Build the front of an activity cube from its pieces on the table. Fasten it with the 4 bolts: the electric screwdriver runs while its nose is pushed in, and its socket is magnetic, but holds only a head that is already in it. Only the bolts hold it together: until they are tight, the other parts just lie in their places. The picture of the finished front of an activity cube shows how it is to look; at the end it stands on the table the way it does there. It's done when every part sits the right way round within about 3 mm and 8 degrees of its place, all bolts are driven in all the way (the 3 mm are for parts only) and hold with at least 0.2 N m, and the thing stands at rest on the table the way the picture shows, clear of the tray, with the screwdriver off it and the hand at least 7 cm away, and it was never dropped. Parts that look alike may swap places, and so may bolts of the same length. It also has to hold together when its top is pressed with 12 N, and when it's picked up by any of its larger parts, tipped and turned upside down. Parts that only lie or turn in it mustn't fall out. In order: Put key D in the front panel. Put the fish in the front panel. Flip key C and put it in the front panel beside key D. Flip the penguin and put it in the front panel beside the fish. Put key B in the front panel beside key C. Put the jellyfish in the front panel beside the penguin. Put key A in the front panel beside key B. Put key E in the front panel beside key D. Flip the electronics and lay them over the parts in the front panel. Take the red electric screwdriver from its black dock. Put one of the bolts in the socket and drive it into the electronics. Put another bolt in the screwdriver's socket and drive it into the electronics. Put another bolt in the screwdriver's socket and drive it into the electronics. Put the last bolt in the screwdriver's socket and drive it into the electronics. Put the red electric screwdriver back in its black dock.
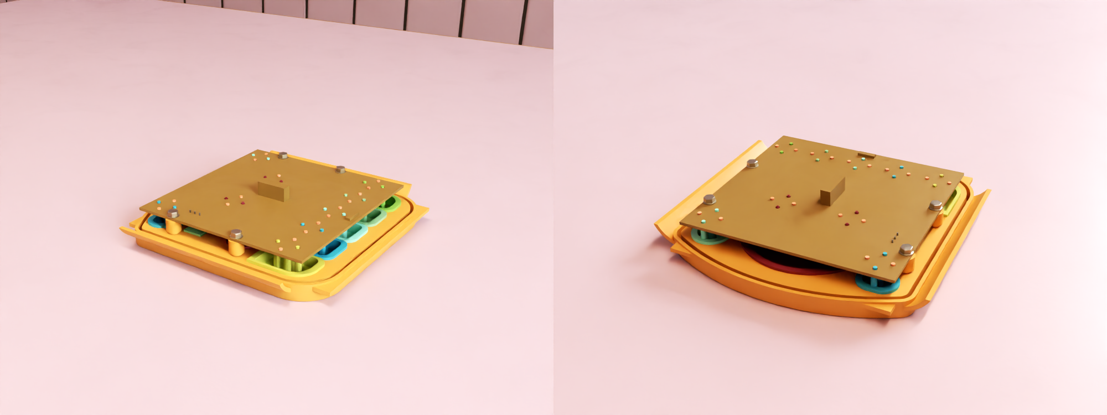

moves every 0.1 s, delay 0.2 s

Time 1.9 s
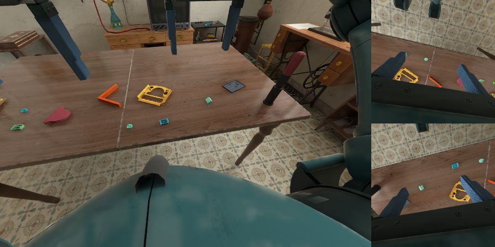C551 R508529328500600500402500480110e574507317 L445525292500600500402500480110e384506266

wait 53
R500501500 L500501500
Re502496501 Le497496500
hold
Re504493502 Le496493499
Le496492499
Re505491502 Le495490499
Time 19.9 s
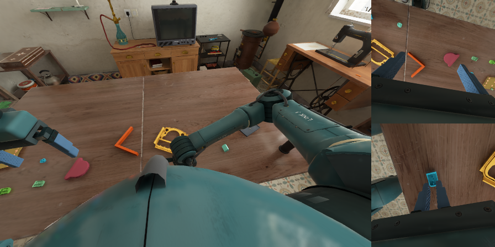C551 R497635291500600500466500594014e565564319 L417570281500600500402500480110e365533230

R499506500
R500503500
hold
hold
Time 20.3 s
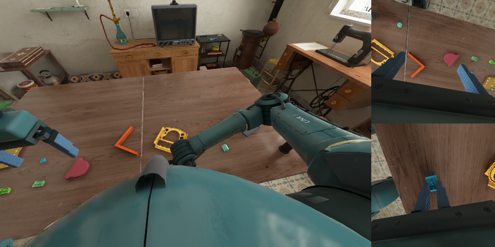C551 R497639291500600500466500594014e565566319 L417570281500600500402500480110e365533230

R500500500499500500494
hold
R500500500500500500497
hold
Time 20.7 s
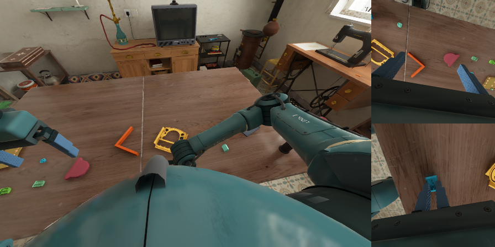C551 R497639291500600499466501594008e565566319 L417570281500600500402500480110e365533230

R500500500500500500497
hold
hold
hold
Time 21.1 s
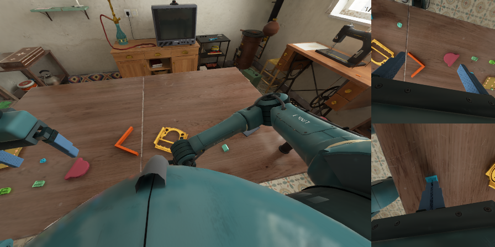C551 R497639291500600499466501594002e565566318 L417570281500600500402500480110e365533230

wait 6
R500499500
R500494500
R499487501500502500500
R495482506500511500500
R492480512500521499500e496492504
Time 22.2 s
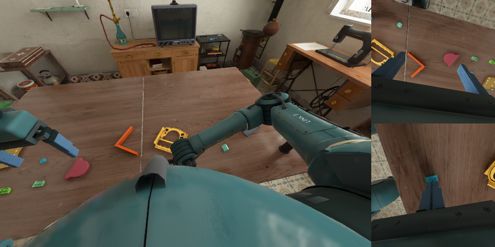C551 R497637291500600499467501594002e566566319 L417570281500600500402500480110e365533230

R489485516500528499500
R486491519500533500500
R486496520500534500500
R487498520500534499500
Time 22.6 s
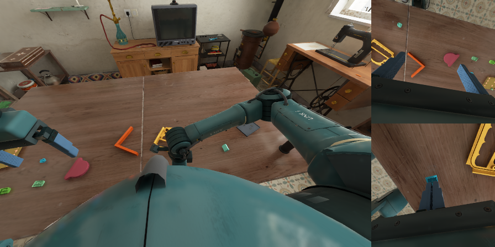C551 R493630297500600499501501600002e564563320 L417570281500600500402500480110e365533230

R487499520501535499500
R486499519501534500500
R486498520501534500500
R487498520501535500500
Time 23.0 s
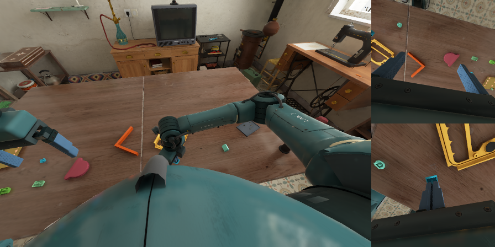C551 R487629306501600499551500586002e561565319 L417570281500600500402500480110e365533230

R487498520501535500500
R486498520500534500500
R486498520500534500500
R487499520501535500500
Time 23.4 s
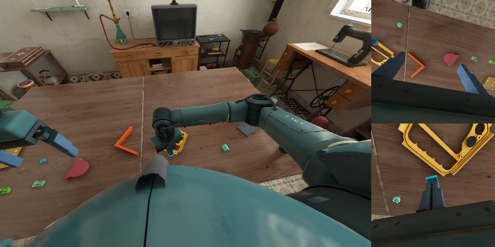C551 R481628315501600499588499548002e556568319 L417570281500600500402500480110e365533230

R487499520501535499500
R487499519501533499500
R488503517501530500500
R490507515501526500500
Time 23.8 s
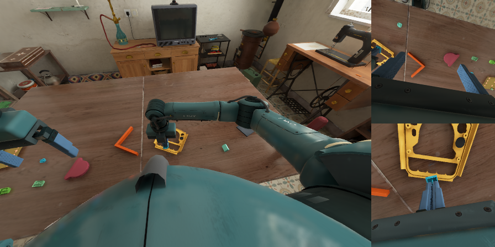C551 R475627324502600499600498497002e550569318 L417570281500600500402500480110e365533230

R493510509501516500500
R497512503
R500509500
hold
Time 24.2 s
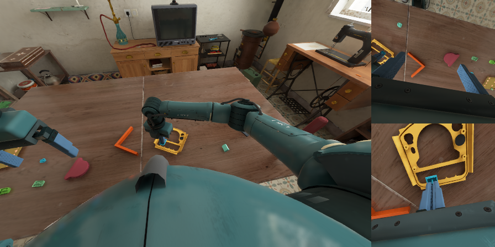C551 R471631329502600499594498466002e545571316 L417570281500600500402500480110e365533230

hold
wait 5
R500501501
R500502502
R500503502
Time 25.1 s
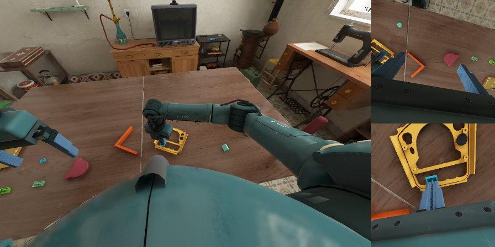C551 R471632329502600500594498466002e544572316 L417570281500600500402500480110e365533230

R500504502
R500504502
R500504503
R500503502500499500500
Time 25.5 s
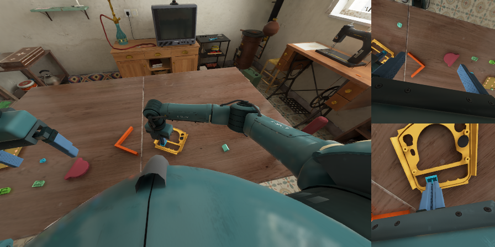C551 R471634330502600500594498466002e544572316 L417570281500600500402500480110e365533230

R500502501
hold
hold
hold
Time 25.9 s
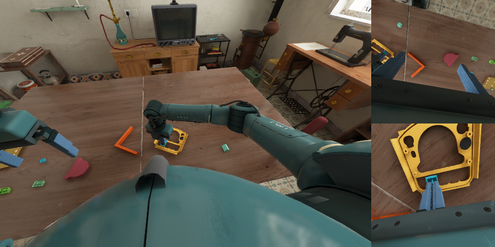C551 R471635331502600500594498467002e544573315 L417570281500600500402500480110e365533230

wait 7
R499502500
R499503500
R500503499
R500502499
hold
